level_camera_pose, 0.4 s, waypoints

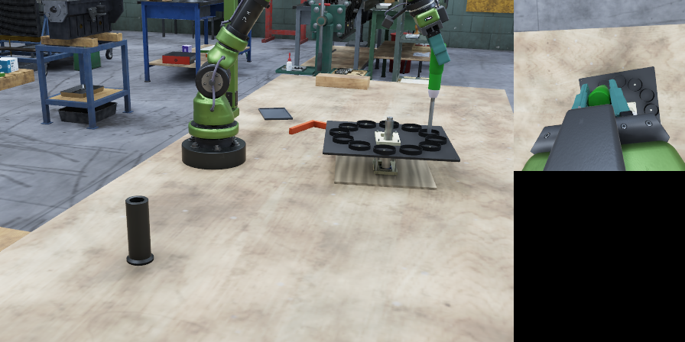R 456 219 1484, 45 89 -4, -13 2 -99, 37. Camera 504, 0 33 94, 100 -1 0
R614555621545589496487502401037

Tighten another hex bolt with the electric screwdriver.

R614556621545589496487502401026
